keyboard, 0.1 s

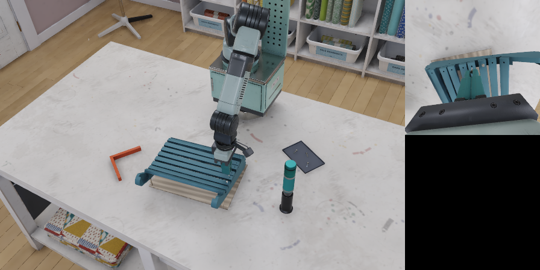R 2 1140 1002, 0 100 -1, -40 -1 -92, 5. Camera 1272, -5 69 72, 100 7 0

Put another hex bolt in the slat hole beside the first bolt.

> d1 x4
